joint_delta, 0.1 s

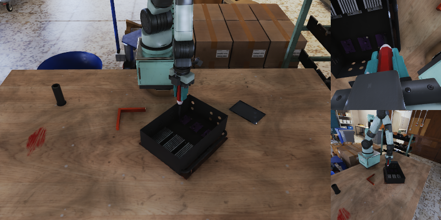R joints -29 24 -12 139 15 18 48, 298 73 178, 0 0 -100, -69 -73 0, 27. Camera 1176 1 897, -74 1 -67, 1 100 0

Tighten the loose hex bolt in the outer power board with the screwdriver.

R499501500500500498501473
